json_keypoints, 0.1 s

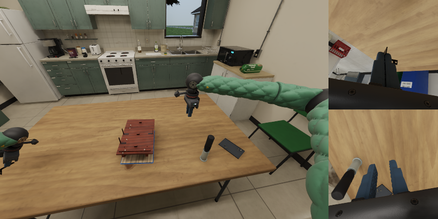R 676 -254 1042, 0 0 -100, 100 0 0, 22. L 617 800 857, -20 57 -80, -82 -54 -17, 0. Base. Camera 147 -11 1487, 79 -13 -60, -16 -99 0
{"right": {"points": [675.8, -254.7, 1161.6, 654.4, -254.4, 1041.6, 696.8, -254.2, 1041.5]}, "left": {"points": [641.6, 732.2, 952.7, 608.9, 794.7, 855.1, 625.4, 805.5, 858.6]}, "base": [0.0, 0.0, 0.000]}

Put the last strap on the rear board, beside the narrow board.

{"right": {"points": [676.2, -254.5, 1161.8, 654.8, -254.2, 1041.8, 697.1, -254.0, 1041.8]}, "left": {"points": [646.7, 687.0, 975.8, 623.5, 744.7, 872.7, 639.2, 756.3, 877.6]}}
